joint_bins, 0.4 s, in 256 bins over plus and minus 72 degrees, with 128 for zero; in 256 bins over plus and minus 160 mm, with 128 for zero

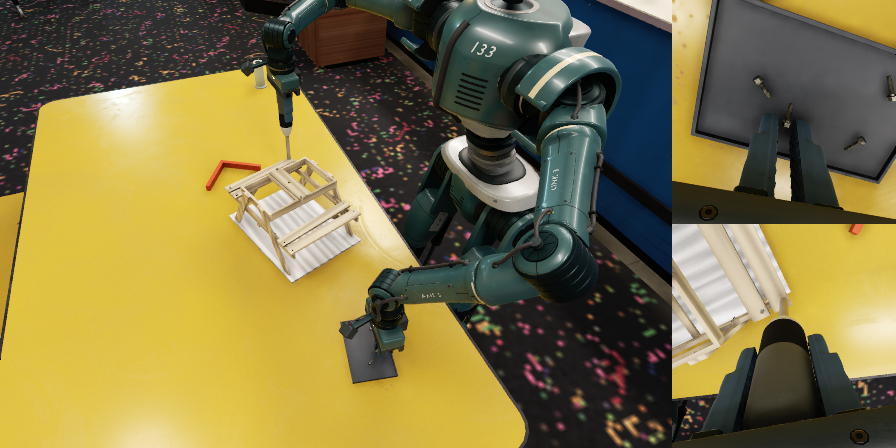R joints 86 70 -90 114 87 -87 40, 405 -317 257, 1 0 -100, 8 -100 0, 36. L joints 75 50 -122 96 72 -49 48, 394 283 15, 0 0 -100, -13 -99 0, 11. Torso joints 472. Base. Camera 667 712 885, -26 -66 -70, -93 37 0

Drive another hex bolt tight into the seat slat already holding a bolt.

128 128 128 128 128 128 128 0 128 128 128 128 128 128 128 25 128 128 128 128
